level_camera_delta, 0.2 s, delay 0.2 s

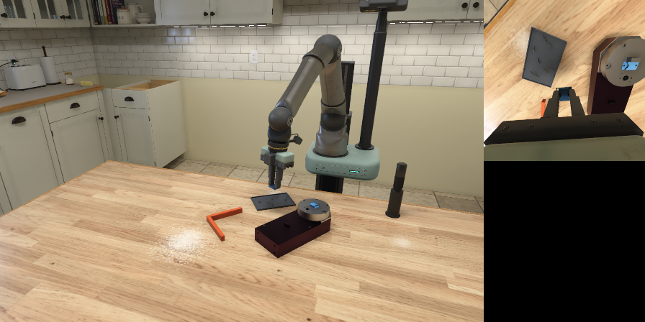R 104 491 979, -7 100 -5, 63 0 -77, 19. Base. Camera 608, -1 38 92, 100 2 0

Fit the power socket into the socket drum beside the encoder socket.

R562497433497506503481 B500500500
